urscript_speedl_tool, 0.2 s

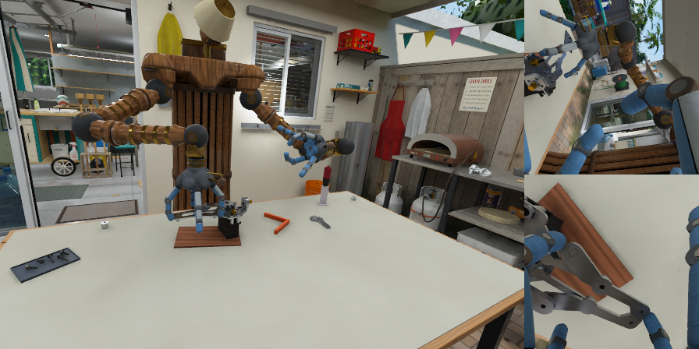R -211 413 862, 1 100 -4, -95 -1 -32, 152, tips 0 -89 179, 127 0 172, 0 83 178, -116 0 177. L 114 187 1064, -96 6 -29, 10 -86 -50, 39, tips 0 30 163, 146 0 158, 0 -29 163, -144 0 159. Base. Camera 540, 2 27 96, 100 -7 0

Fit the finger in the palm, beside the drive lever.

speedl(in_tool([-0.003, 0.001, 0.004, 0.00, 0.00, 0.00]), a=5) # right
rq_move(54) # right
set_thumb([0.000, -0.020, -0.001]) # right
set_index([-0.007, 0.000, 0.007]) # right
set_middle([0.000, 0.020, 0.000]) # right
set_ring([0.000, 0.000, 0.000]) # right
speedl(in_tool([0.000, 0.000, 0.000, 0.00, 0.00, 0.00]), a=5) # left
rq_move(203) # left
set_thumb([0.000, 0.000, 0.000]) # left
set_index([0.000, 0.000, 0.000]) # left
set_middle([0.000, 0.000, 0.000]) # left
set_ring([0.000, 0.000, 0.000]) # left
set_base([0.000, 0.000, 0.00])
